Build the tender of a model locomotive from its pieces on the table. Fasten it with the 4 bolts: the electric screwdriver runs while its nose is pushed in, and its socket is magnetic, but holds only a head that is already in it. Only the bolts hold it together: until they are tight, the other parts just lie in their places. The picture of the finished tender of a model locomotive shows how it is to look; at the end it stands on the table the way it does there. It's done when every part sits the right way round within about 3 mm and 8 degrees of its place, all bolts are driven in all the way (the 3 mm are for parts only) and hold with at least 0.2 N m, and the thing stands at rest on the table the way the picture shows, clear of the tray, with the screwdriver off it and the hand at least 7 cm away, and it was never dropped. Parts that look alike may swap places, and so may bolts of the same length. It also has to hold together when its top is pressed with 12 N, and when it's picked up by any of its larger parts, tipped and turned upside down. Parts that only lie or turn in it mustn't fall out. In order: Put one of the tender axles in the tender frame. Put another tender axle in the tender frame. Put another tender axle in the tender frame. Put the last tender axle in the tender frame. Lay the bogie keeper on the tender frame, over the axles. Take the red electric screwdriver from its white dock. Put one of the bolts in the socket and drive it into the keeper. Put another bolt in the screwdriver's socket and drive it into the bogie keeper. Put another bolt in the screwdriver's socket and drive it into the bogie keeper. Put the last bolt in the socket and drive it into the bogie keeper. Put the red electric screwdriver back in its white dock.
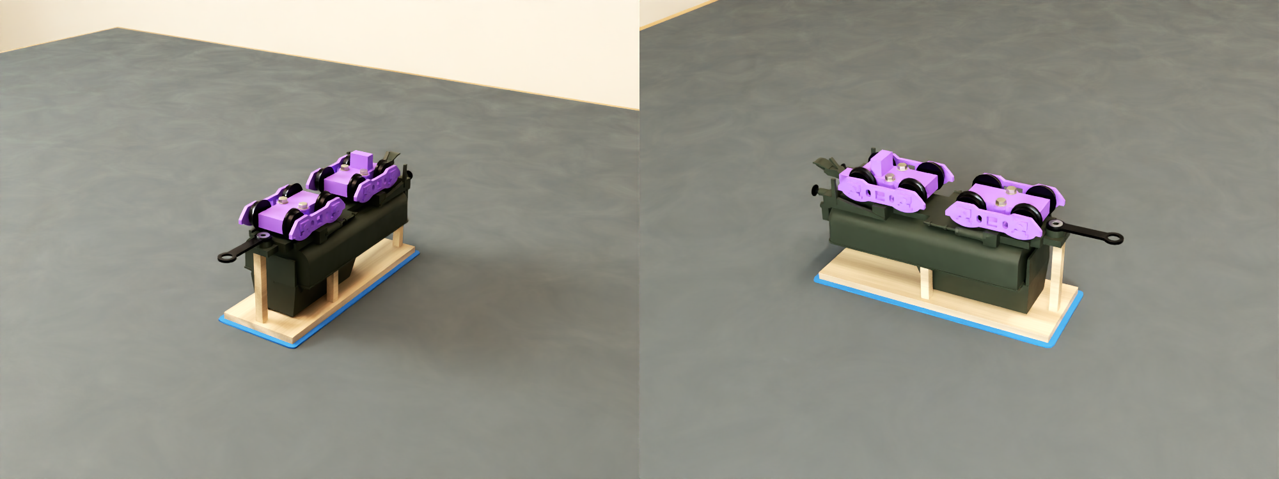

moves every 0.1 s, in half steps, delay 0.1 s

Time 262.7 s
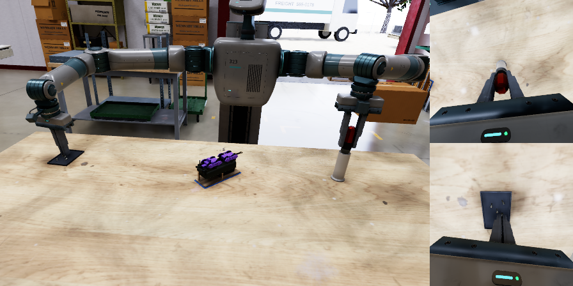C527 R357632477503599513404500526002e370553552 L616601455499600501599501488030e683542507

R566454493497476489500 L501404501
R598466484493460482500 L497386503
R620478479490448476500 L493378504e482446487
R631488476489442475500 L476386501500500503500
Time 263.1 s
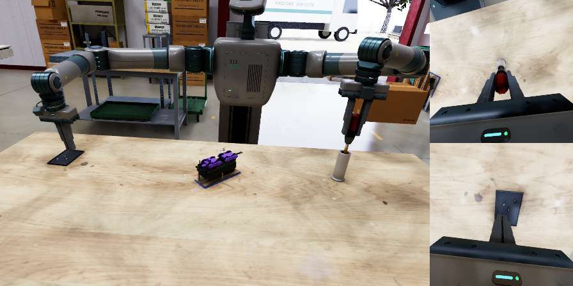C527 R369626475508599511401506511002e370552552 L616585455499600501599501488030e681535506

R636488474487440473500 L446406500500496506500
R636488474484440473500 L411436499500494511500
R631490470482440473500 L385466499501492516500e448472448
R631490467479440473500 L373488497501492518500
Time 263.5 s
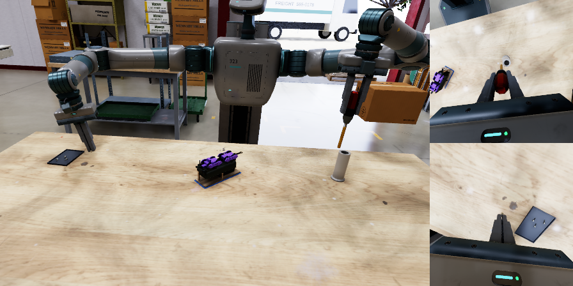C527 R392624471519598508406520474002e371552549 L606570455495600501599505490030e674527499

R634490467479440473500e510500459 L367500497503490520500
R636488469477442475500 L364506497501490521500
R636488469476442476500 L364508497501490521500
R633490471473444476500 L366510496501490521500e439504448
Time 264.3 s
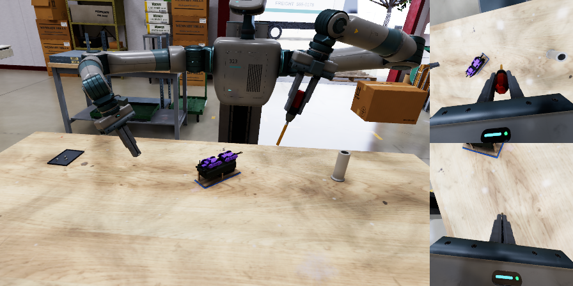C527 R439621459542591502455523414002e375554534 L558572453472596502596528502030e653526480

R619488474469454480500 L371510499504490521500
R605488477472460483500e521512453 L368506496504492521500e425518459
R588490483476466487500 L366506496504492521500
R571492489479472490500 L366512496504490521500
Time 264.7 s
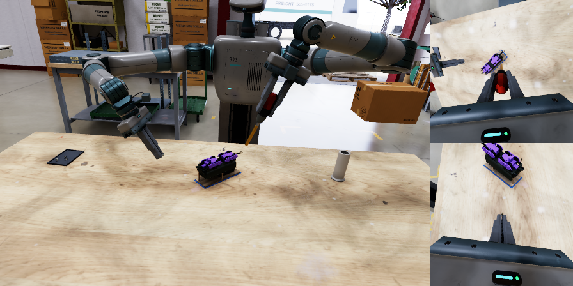C527 R459620454552585499483510402002e379557526 L535574452461592503592539508030e640529473

R554490491483480492500 L366518499504490521500e421526463
R538494496489486494500 L374526502504490521500
R521496499 L388526504503492520500
L405526504503494517500
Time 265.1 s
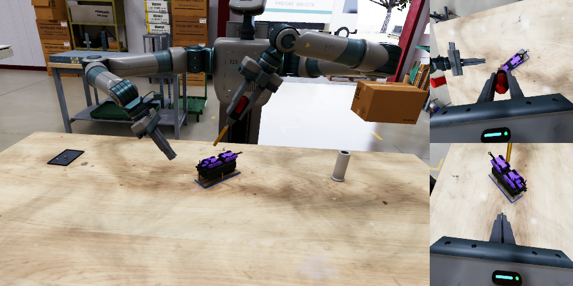C527 R468619453556583498495501400002e381558523 L512578451450587503586549515030e626533466

R504498501499500499500 L424520503501494516500e453528482
L438516503501496513500
L452510503501496510500
R500498503 L467508504
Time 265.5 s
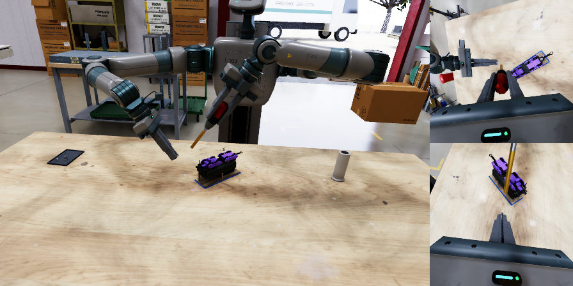C527 R469619453557582498496501400002e381558523 L498582452443582503581556518030e619537464

hold
hold
hold
L503496503500500503500
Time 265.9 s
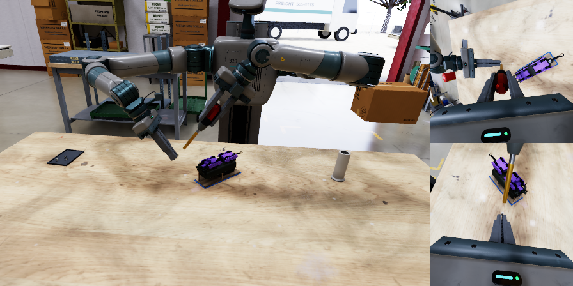C527 R468619453557582498496501400002e381558523 L495583452442581503580557519030e617538463

hold
hold
hold
hold
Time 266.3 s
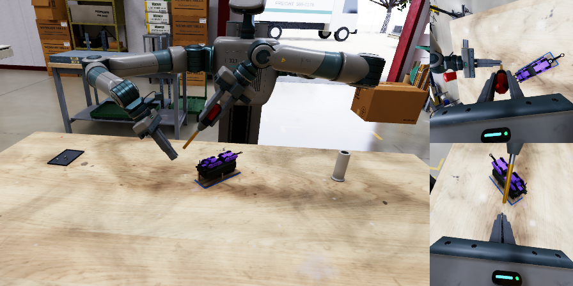C527 R468619453557582498496501400002e381558523 L495583452441581503580557519030e617538463

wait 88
R503496503500500500492
R508490503
R516480501
R518474501
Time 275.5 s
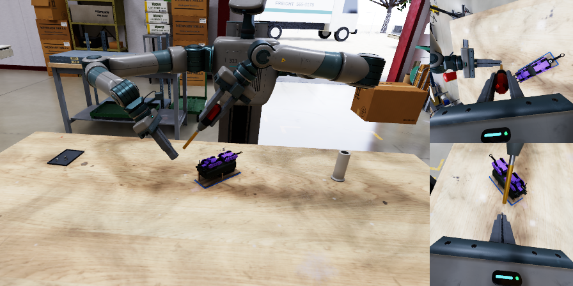C527 R469617453557582498496501400002e381557523 L495583452441581503580557519030e617538463

R520474500
R517478500
R514480500
R510482501
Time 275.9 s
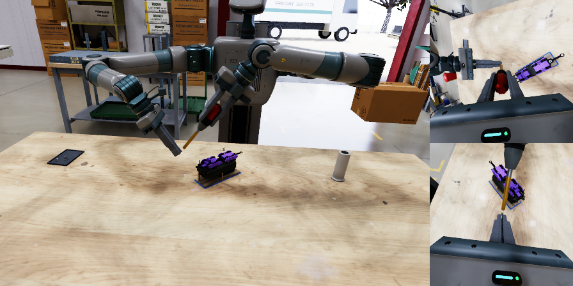C527 R472614452557582498496501400002e382556521 L495583452441581503580557519030e617538463

R507482501
R507486501
R507490504
hold
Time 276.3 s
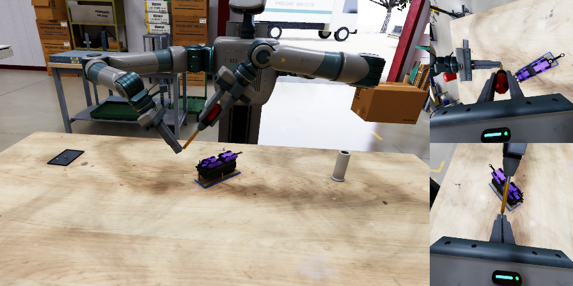C527 R473612452557582498496501400002e382555520 L495583452441581503580557519030e617538463

R507496504
hold
R506496503
hold
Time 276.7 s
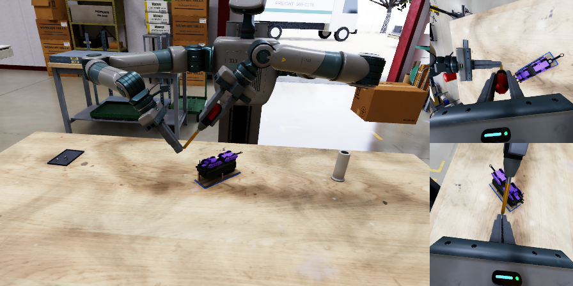C527 R473612453556583498495501400002e382555520 L495583452441581503580557519030e617538463

hold
R504494501
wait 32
R504496501
R504498501
R503502500
hold
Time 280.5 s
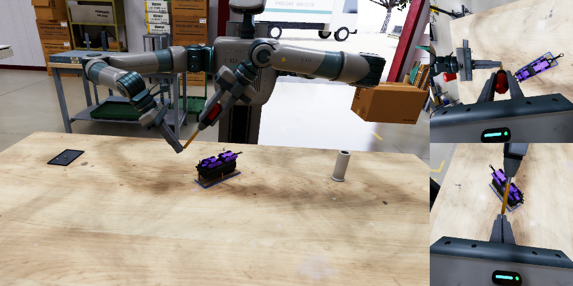C527 R474612453556582498496501400002e382555520 L495583452441581503580557519030e617538463

hold
R501496501
hold
R504494501
hold
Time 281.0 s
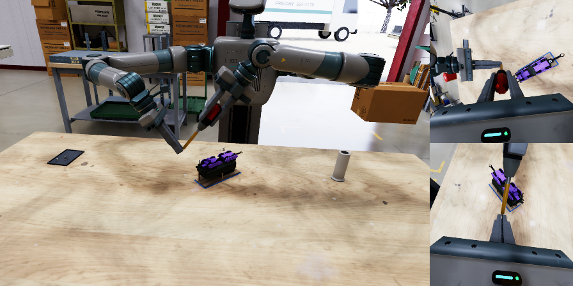C527 R473612452557582498496501400002e382556520 L495583452441581503580558519030e617538463

hold
R503496503
hold
R501494501
R504494501
R506492500
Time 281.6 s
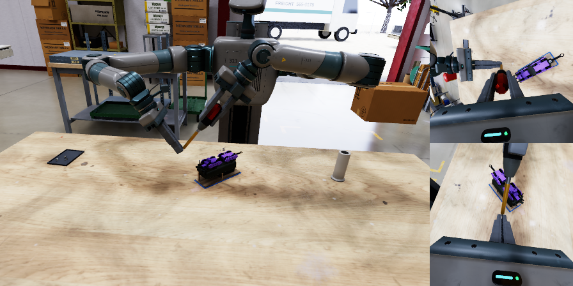C527 R474612452556583498496501400002e382555520 L495583452441581503580558519030e617538463

hold
hold
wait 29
R503496503
R499498501
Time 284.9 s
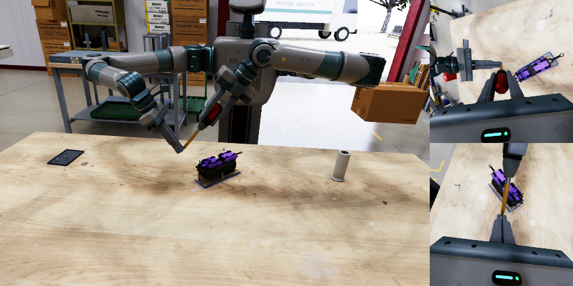C527 R474612452556583498496501400002e382555520 L495583452441581503580557519030e618538463

R497500503
hold
R501498501
hold
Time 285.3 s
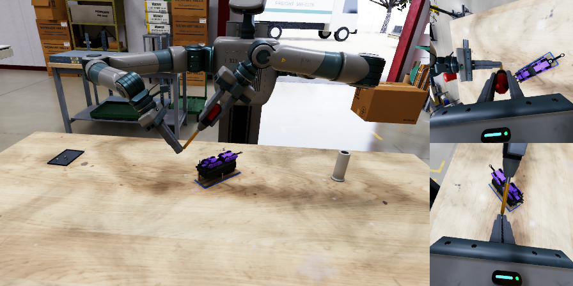C527 R473612452557582498496501400002e382556520 L495583452441581503580558519030e617538463

R504496501
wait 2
R501496501
hold
R501494501
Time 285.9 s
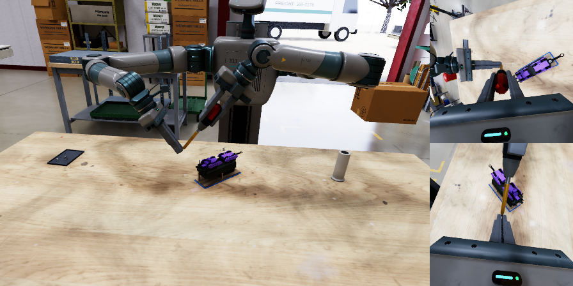C527 R473612452557582498496501400002e382556520 L495583452441581503580557519030e617538463

hold
R503494503
hold
hold
hold
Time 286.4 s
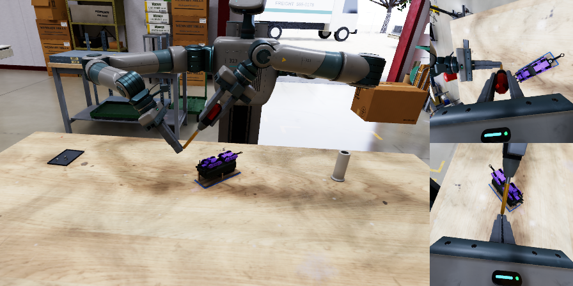C527 R473612452556583498496501400002e382555520 L495583452441581503579558519030e618538463

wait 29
L501500501503496500500
L503500503510484499500
L503500503520472497500
L503498503525462497500e497488503
Re503500494 L503498503528460497500
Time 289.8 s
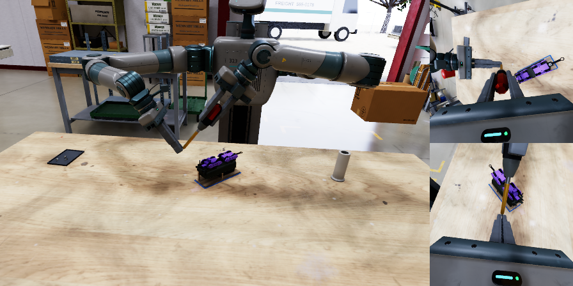C527 R473612452556583498496501400002e382556520 L495583452441580503577556532030e618538464

L503498506528460497500
L504498504528462497500
L504498504528462497500
L503500503528462497500
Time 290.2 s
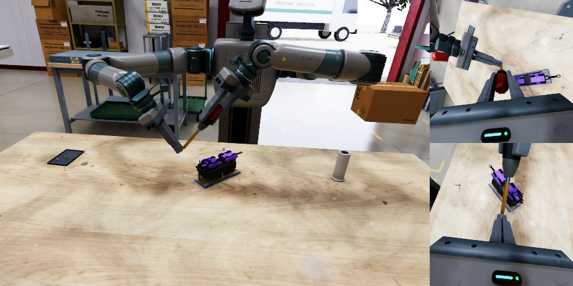C527 R473611452557582498496501400002e382555520 L495583452440580502566548558030e618536464

L503500503528462497500e494488500
R501496501 L501500504528462497500
L503498503528462497500
L503498503530462496500
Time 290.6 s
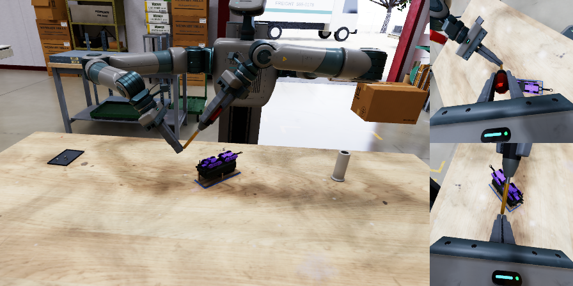C527 R473612452557582498496501400002e382555520 L495583452440580502549535579030e619534464

L503498503530462496500
L501500504528462497500
L501500504528462497500e494488500
L501500504524470499500
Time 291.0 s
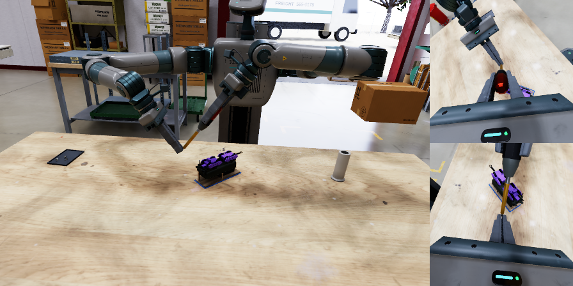C527 R473612452557582498496501400002e382555520 L495583452440580501529520594030e618532465

L501500504507494499500
L501500504493514499500
L501500504487518499500
hold
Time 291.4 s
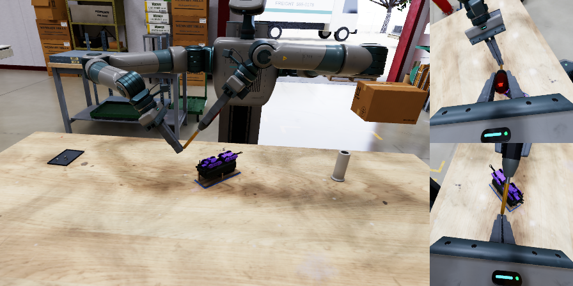C527 R473612453556583498496501400002e382555520 L495583452440580501525517595030e618532465

hold
L503498503501502499500
hold
hold
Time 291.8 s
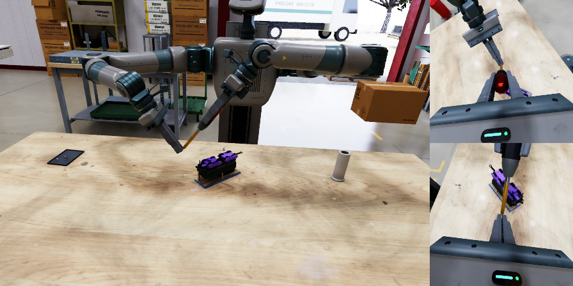C527 R473612452556583498496501400002e382554520 L495583452440580501527519594030e618532465

hold
L501500504
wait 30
L501500504496508499500
L503498503487522499500
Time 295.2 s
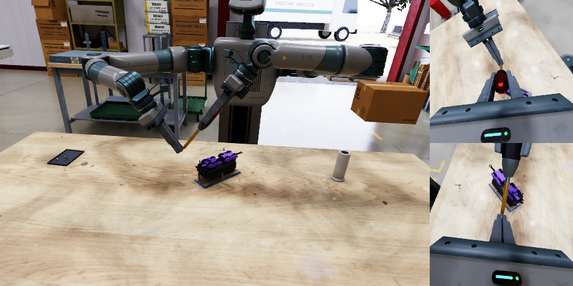C527 R473612452556583498496501400002e382554520 L495583452440580501528520594030e618532465

L503500503479534499500
L503500503475540500500
L504502504472540500500e494510497
L503500506472540500500
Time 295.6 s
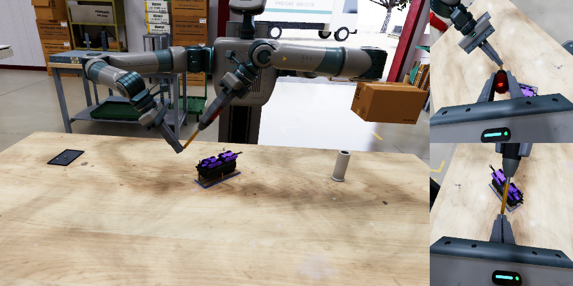C527 R473612452556583498496501400002e382554520 L495583452440580502547533582030e618534464

L501498504473540499500
L501498504473540499500
L501500504473540499500
L503500503475540500500
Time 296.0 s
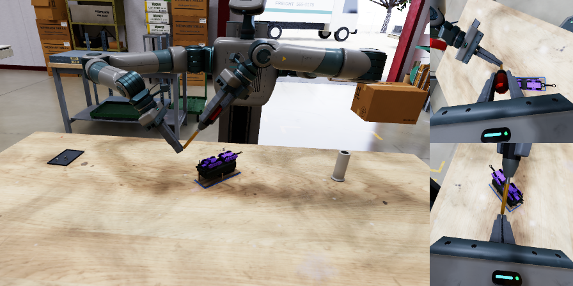C527 R474611452557582498496501400002e382555520 L495583452441580502564546562030e618536464

L504498504475540500500
L506496503473540499500e496508499
L504498504472540500500
L504498504472540500500
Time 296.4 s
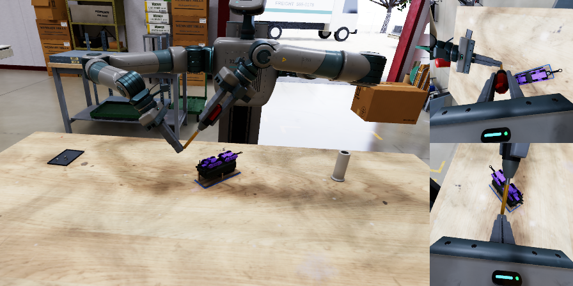C527 R474611452557582498496501400002e382555520 L495583452441580502575555536030e618537464

L503498503475540500500
L504498501473540499500
L503498503e494502497
Re503504494 L504498504501500499500
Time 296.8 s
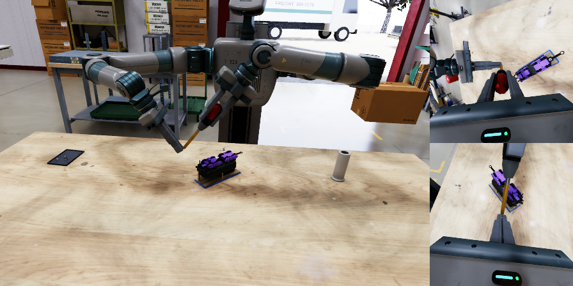C527 R474611452557582498496501400001e382555520 L495583452441580502580559509030e618539463

L503498506513484499500e497492500
Re503508494 L504498504513484499500
L503494503e494490500
Re503508494
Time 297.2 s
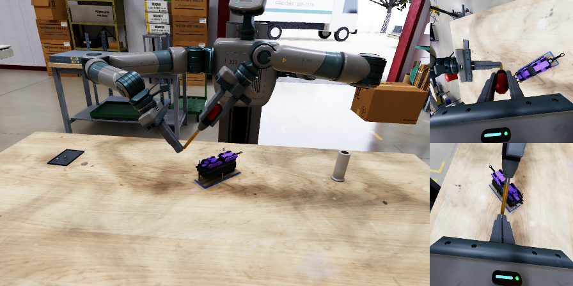C527 R474612452557582498496501400001e382555520 L495583452440580502579558519030e618539464

Le494496497
Re503508494
Le494496497
Re503510494
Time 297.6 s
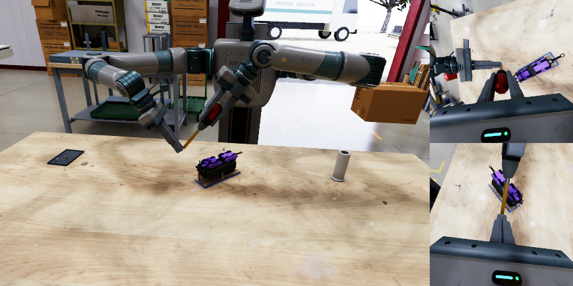C527 R474612453557582498496501400001e382555520 L495583452441580502579558519030e618539464

Le494496497
Re503510494
Le496494499
Re503510494
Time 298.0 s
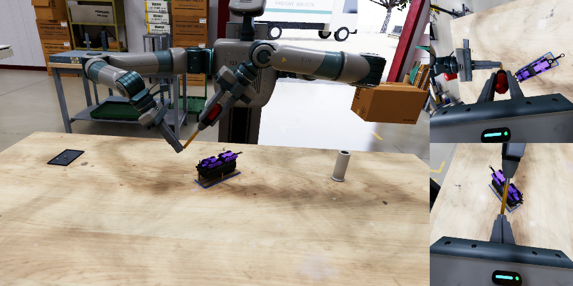C527 R474612453557582498496501400001e382555520 L495583452441580502579558519030e618539464

Le494496497
Re503508494
Le496496496
Re503510494
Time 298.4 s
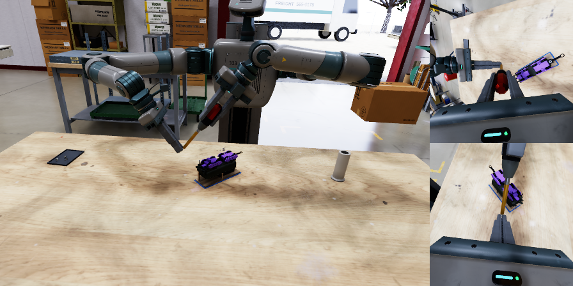C527 R474612453557582498496501400001e382555520 L495583452441580502579558519030e618539464

Le496496496
Re503510494
Le497494497
Re503510494
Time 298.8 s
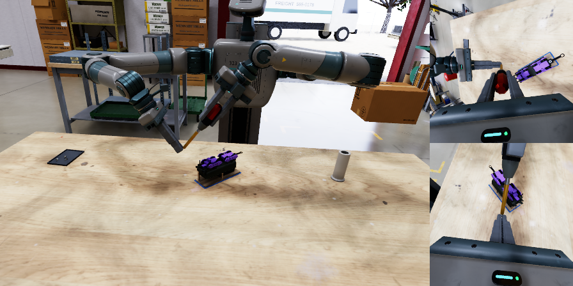C527 R474612452557582498496501400001e382555520 L495583452441580502579558519030e618539464

Le496496496
Re503510494
Le496496496
Re503510494
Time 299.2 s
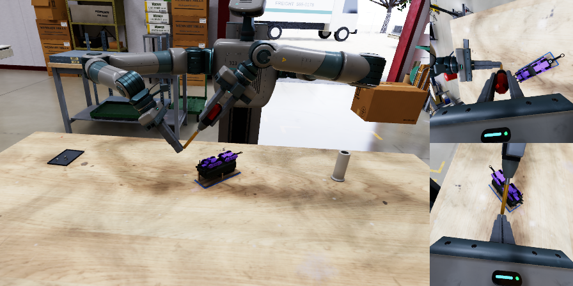C527 R474612453557582498496501400001e382555520 L495583452441580502579558519030e618539464

Le496496496
Re503510494
Le494494497
Re503510494
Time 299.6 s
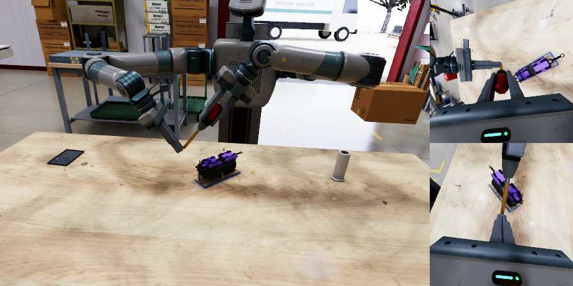C527 R474612452557582498496501400001e382555520 L495583452441580502579558519030e618539464

Le496496496
Re503510494
Le496496496
Re503510494
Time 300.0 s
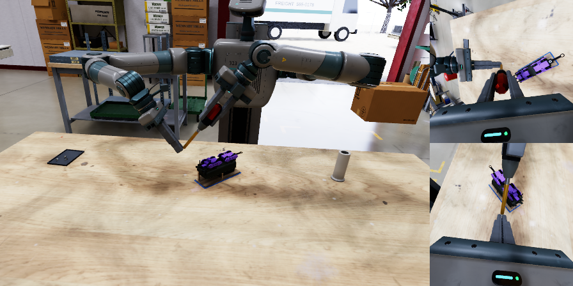C527 R474612453557582498496501400001e382555520 L495583452441580502579558519030e618539464

Le494494497
Re503510494
hold
hold
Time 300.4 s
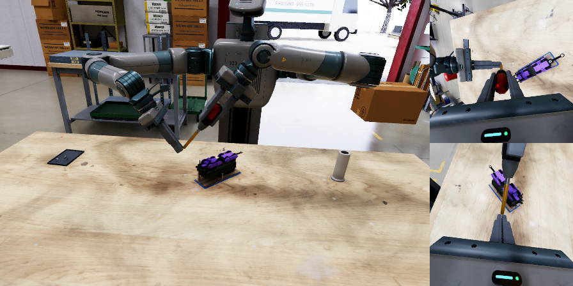C527 R474612453557582498496501400001e382555520 L495583452441580502579558519030e618539464

hold
hold
hold
hold
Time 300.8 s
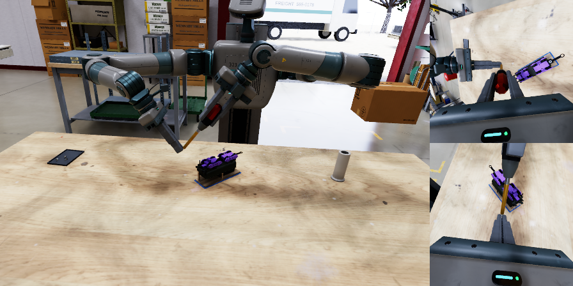C527 R474611452557582498496501400001e382555520 L495583452440580502579558519030e618539464

hold
hold
hold
hold
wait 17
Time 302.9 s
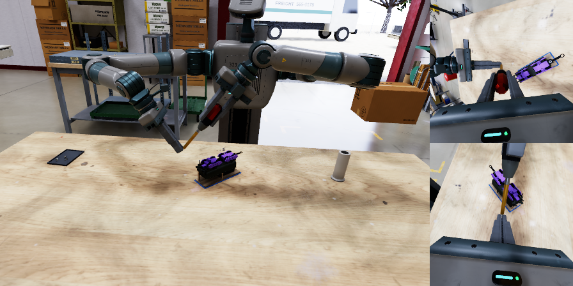C527 R474611452557582498496501400001e382555520 L495583452440580502579558519030e618539464

hold
hold
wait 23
R501498501499500501514
R501500501499500501506
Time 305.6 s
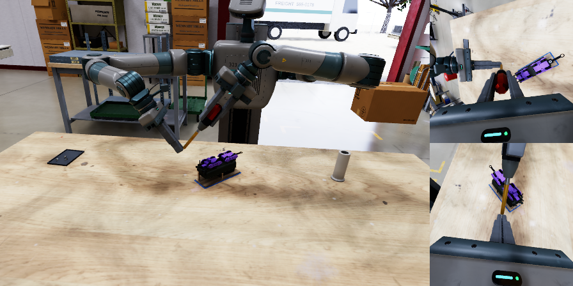C527 R474611452557582498496501400004e382555520 L495583452441580502579558519030e618539464

R503500503500500500494
R503500503500500500503
hold
R501498501500500500504
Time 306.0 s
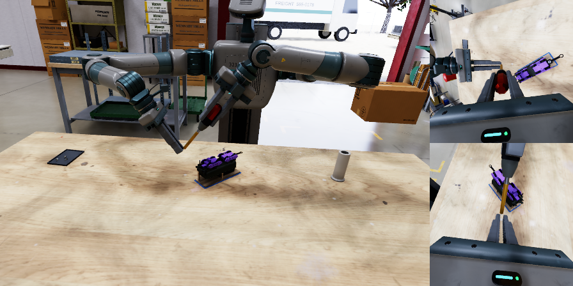C527 R474612452557582498496501400005e382555520 L495583452441581502580557519030e618539464

hold
R500500500
hold
R500504500
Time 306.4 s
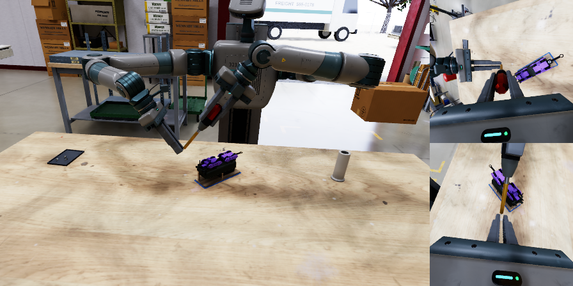C527 R473612452557582498496501400009e382555520 L495583452441581502580557519030e618539464

R496508501 L504494501
R477514503 L506480500
R456516504 L511464497500500500500
R426518506496494504500 L513462496500500486500
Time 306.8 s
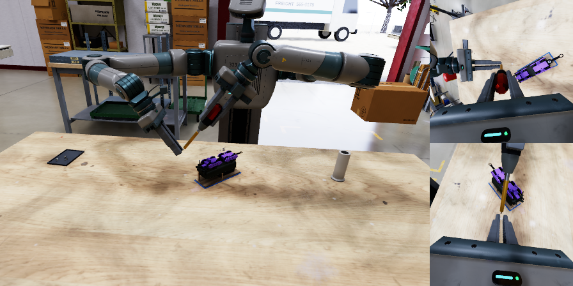C527 R471614452557582498496501400009e381557522 L495582452441581502580558519030e618538464

R404518509489486509500 L514472494499500470500
R387518512480476517500 L511484494498500456500
R376516514475466523500 L511488491497500452500
R374512519473460527500e480490548 L513488493497500449500e398428512
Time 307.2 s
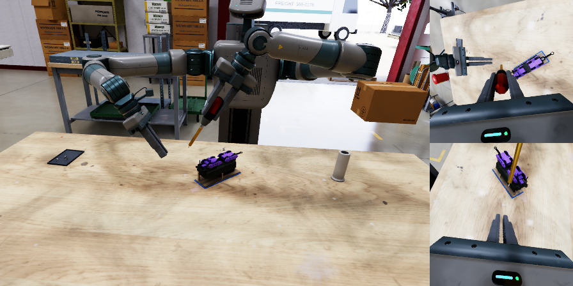C527 R454617453552585497505493400009e377557531 L497578451457590503589542519030e607527464

R373508520473458527505 L516488490496500451500
R374506519475456528500 L513486490496500451500
R373508517477456528497 L511488489497500452500
R374508516479454530500 L507500487497500463500
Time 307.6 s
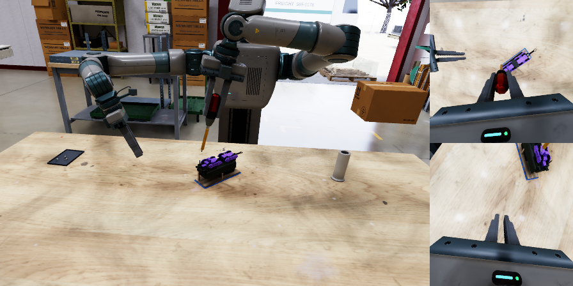C527 R431619456539592494533480408014e373556540 L499576449486599502597514518030e589517467

R373506517482454530500 L503514489499500479500
R373504517482454530500 L504522493497500492500
R373502514483454531500 L504522496e489508497
R374506516486452531500 L504514499
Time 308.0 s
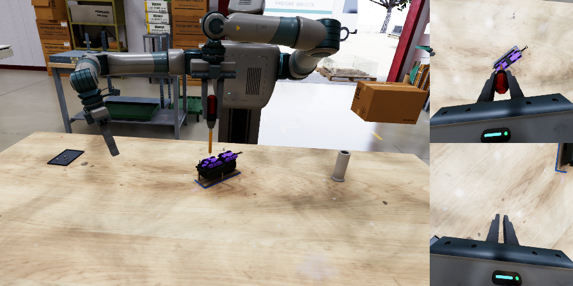C527 R408621458525597492560478423011e371556548 L500579447499600501598501518030e582517468

R374506516486452531505 L501506501
R373508517489452531500
R370506517492452531500
R374506516493456530497
